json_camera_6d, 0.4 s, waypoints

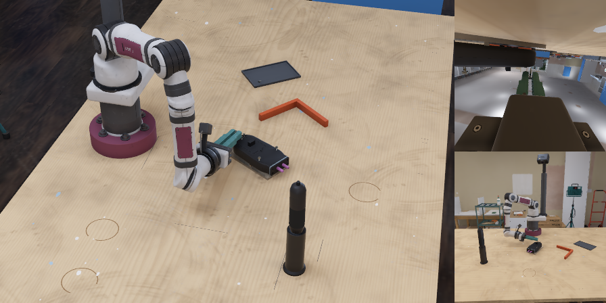R 18 -41 1877, 44 -40 80, -90 -26 36, 6. Camera 1160, -1 -80 -60
{"arm": {"position": [0.018, -0.041, 1.877], "rotation": [-0.064, 0.878, 0.475, -0.896, -0.260, 0.359], "gripper": 0.006}}

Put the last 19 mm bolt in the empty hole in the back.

{"arm": {"position": [0.020, -0.037, 1.878], "rotation": [-0.063, 0.877, 0.477, -0.900, -0.257, 0.352], "gripper": 0.000}}
